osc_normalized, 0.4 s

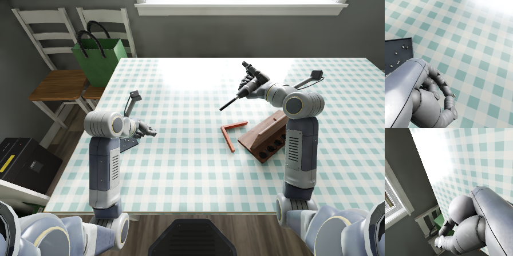R 605 -183 274, 76 59 27, 44 -16 -89, 1, tips 15 21 127, 20 32 115, 6 43 77, -10 38 75, -22 36 74. L 465 147 89, 10 -62 -78, -72 -58 38, 0, tips 18 -39 106, 19 -51 108, 7 -43 67, -10 -41 59, -21 -40 54. Base. Head 0 53. Camera 107 0 596, 60 0 -80, 0 -100 0

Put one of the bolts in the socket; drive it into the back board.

[0.000, 0.000, 0.000, 0.000, 0.000, 0.000, 1.00, 0.000, 0.000, 0.000, 0.000, 0.000, 0.000, 0.000, 0.000, 0.000, 0.000, 0.000, 0.000, 0.000, 0.000, 0.000, -0.115, -0.490, 0.099, -0.310, 0.030, -0.226, 1.00, 0.000, 0.000, 0.000, 0.000, 0.000, 0.000, 0.000, 0.000, 0.000, 0.000, 0.000, 0.000, 0.000, 0.000, 0.000, 0.000, 0.000, 0.000, 0.000, 0.000]
